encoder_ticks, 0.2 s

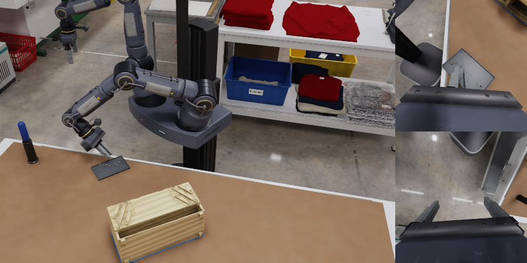R joints 81 -11 28 102 -7 72 -7, 235 -489 311, 0 0 -100, 71 71 0, 110. L joints -43 82 -11 60 -20 91 -16, 420 -35 57, -27 61 -75, 91 41 1, 10. Torso joints 506. Base. Camera 1134 1081 1186, -60 -51 -62, -66 75 2
2974,1919,2365,3204,1970,2873,1969,110,1555,2983,1925,2728,1817,3081,1869,10,506,0,0,2048

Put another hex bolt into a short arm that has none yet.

2974,1919,2365,3204,1970,2872,1969,110,1543,3017,1927,2717,1784,3086,1826,10,506,0,0,2048
